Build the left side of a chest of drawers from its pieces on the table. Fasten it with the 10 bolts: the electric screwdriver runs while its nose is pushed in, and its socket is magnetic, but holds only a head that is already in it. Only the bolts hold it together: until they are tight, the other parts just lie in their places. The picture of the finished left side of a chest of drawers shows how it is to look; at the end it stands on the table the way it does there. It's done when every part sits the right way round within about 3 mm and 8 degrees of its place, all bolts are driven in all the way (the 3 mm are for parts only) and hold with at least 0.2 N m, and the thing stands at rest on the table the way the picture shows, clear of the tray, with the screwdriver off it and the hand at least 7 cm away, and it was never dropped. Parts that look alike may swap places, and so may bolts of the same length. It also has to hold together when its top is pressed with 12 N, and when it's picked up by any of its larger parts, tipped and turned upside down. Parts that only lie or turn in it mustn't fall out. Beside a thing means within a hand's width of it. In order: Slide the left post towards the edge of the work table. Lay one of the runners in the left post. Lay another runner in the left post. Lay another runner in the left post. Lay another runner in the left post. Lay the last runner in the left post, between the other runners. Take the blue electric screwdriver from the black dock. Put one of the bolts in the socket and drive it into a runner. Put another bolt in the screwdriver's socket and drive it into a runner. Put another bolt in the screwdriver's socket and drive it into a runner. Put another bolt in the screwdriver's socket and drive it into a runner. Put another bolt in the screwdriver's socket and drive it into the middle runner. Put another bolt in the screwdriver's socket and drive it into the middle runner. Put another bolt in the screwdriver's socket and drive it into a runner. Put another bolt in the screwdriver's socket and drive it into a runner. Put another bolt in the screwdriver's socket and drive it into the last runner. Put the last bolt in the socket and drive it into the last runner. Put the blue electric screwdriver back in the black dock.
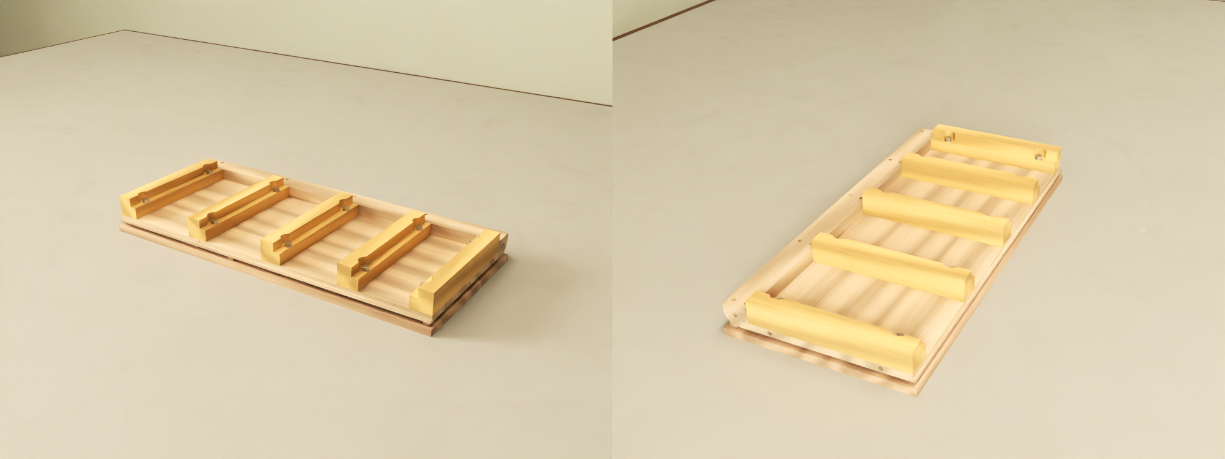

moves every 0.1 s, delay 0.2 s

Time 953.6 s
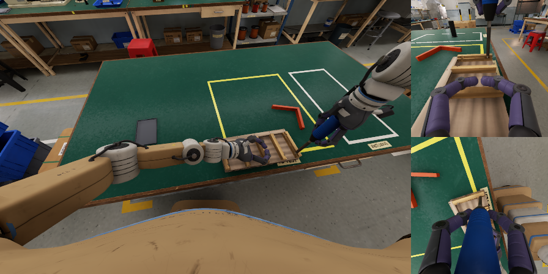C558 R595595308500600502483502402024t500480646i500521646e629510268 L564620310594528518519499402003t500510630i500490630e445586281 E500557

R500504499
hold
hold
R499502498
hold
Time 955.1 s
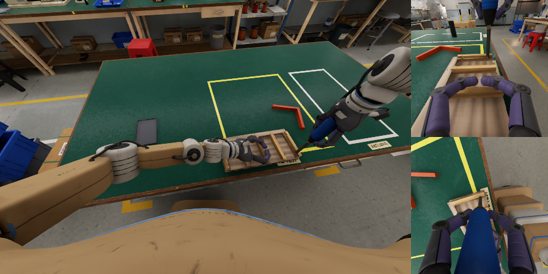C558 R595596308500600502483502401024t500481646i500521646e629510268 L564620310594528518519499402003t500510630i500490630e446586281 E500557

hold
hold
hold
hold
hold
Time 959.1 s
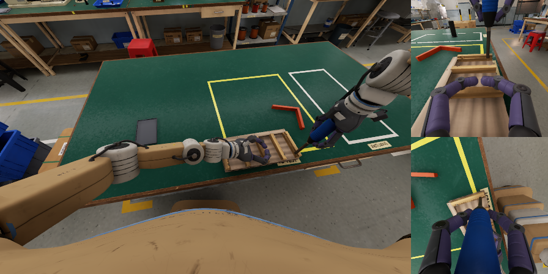C558 R595598308499600502483502401024t500481646i500521646e629511268 L565620310594528518518499402003t500510630i500490630e446586281 E500557

hold
hold
hold
hold
hold
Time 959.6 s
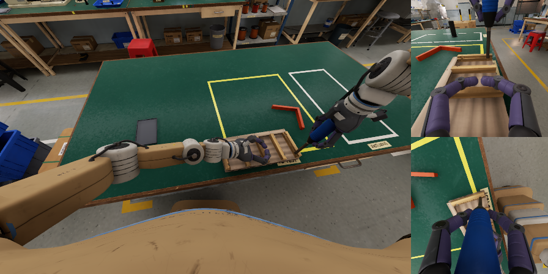C558 R595598308500600502483502401024t500481646i500521646e629511269 L565620310594528518519499402003t500510630i500490630e446586281 E500557

Re508535507
hold
hold
hold
hold
hold
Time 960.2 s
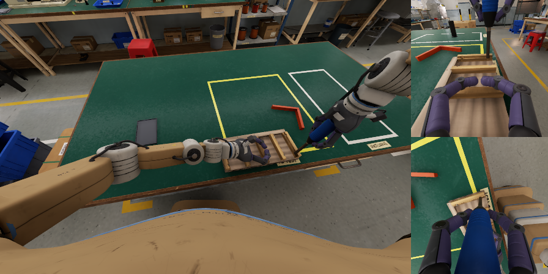C558 R595598308500600502483502402024t500481646i500521646e631520270 L564620310594528518519499402003t500510630i500490630e446586281 E500557

hold
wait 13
R499502498499500499500
R496502498500500497500 L497497499
R492502497501500493500 L492494499500500501500
R487502495502500489500 L483492501500501502500
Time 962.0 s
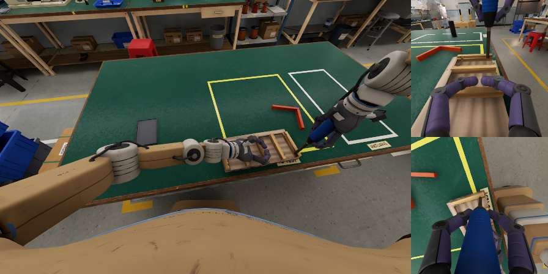C558 R595598308500600502483502402024t500481646i500521646e630519271 L564620310594528518518499402003t500510630i500490630e445586281 E500557

R483503495502500486500 L475490503500501503500t500501500i500499500
R482503495502500484500 L463490506500501504500e465490514
R482504495503500484500e451481531 L454490508499502506500t500501500
R483504495503500486500e451483526 L448492508499503507500t500501500i500499500
R486503495502500488500e455487520 L447493509499503507500t500501500i500499500
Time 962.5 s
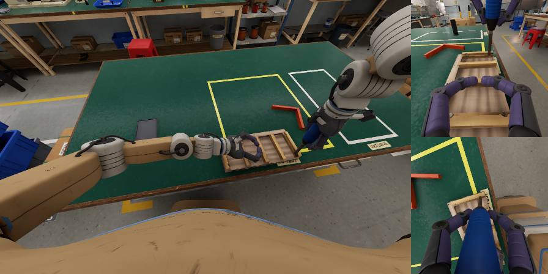C558 R588598307524597507484510402024t500480646i500521646e613509284 L551616312593534517518500402005t500511630i500490630e429581286 E500557

R492500496501500493500e469490510 L448495509499502507500
R497495497500500497500 L447495509499502507500t500501500i500499500
R500492498e493490498 L447494509499503508500
R501489499t500527486 L448494509498504508500t500502500i500498500
R502486499499500502500e503484489 L445492509498504508500
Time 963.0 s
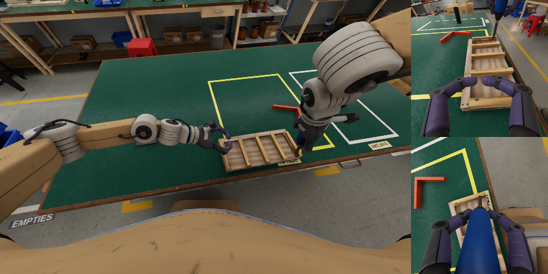C558 R584598305538592509487516402024t500480646i500521646e599503289 L522613317588546513514501401007t500512630i500488631e407570288 E500557

R503484500499500504500e507482484 L444492508499504510500t500506500i500494500
R502485499e505484486 L445489507500506514500
R501488499500500502500 L448486505500509519500t500505500i500495500
R499486504500500502500e501491493 L449482503501512524500t500509501i500490500
R498483509499501503500 L452480501502514528500t500504500i500495500
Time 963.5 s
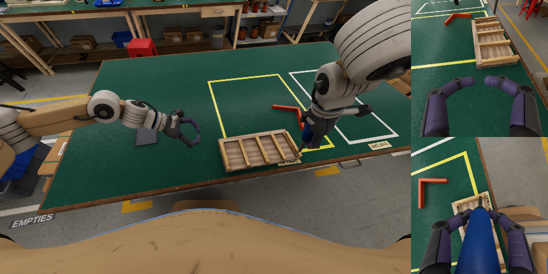C558 R585591306535593509486514402024t500480646i500521646e601495282 L493609321577563505505502400018t500518630i500483631e392553287 E500557

R497479515499501505500 L452479500503516530500t500512502i500485503
R497476521499500508500 L453478499503517529500t500503500i500497500e520448512
R496476528499500510500e505498495 L451475499505517529500t500509503i500487507e519445506
R495479531498500511500 L452475498507516527500t500507503i500492506e518446500
R494479533498500511500 L456477499507515524500t500512511i500487512e519448497
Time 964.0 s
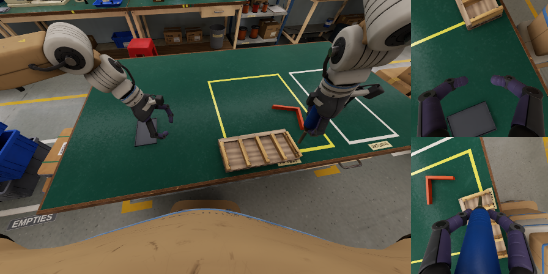C558 R583580314525597506484510402024t500480646i500521646e604490277 L466599321538592495477504403040t500529631i500472632e397524291 E500557

R494482531498500511500 L462483499505512521500t500510509i500494505e520458496
R494481528499500510500 L473486500503509516500t500512509i500485507e518467496
R495484522500500508500 L484491499501506510500t500512505e515478497
R496488516501500506500 L493494498500503505500
R498492509500500504500 L497497498
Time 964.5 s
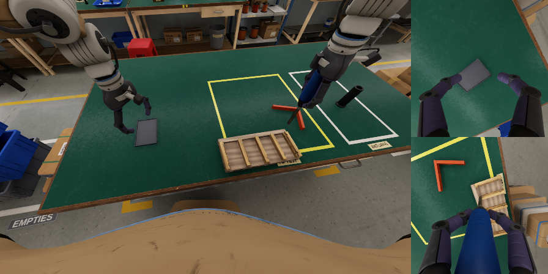C558 R579572331505600502483503402024t500480646i500521646e600492281 L445592321502600500455501411076t500546644i500453645e403506288 E500557

R499495504 L499499499500500501500t500502500
L500499499
R500498498501500500500 Lt500501500
hold
hold
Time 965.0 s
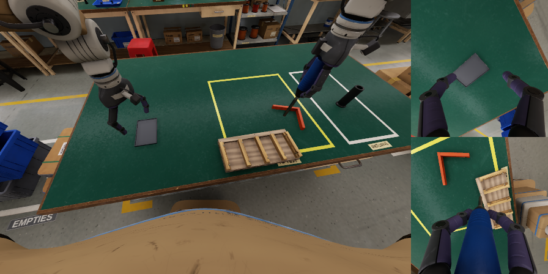C558 R579570335500600502482502402024t500480646i500521646e599492281 L444591321499600500454500411089t500553646i500447647e404505288 E500557

R499498499
hold
hold
hold
hold
